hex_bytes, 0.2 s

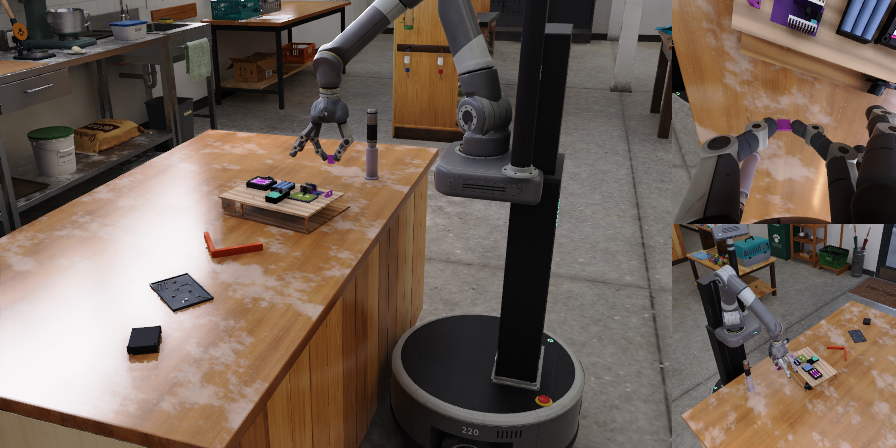R -27 621 2000, -1 100 -1, -95 0 31, 17, tips 0 -21 176, 30 111 168, 0 19 179, -30 111 167. Base. Camera 751, -1 39 92, 100 2 0

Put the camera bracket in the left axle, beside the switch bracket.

9267D67F97FF7F5633FC3800800800800800800800800800800800800800800800
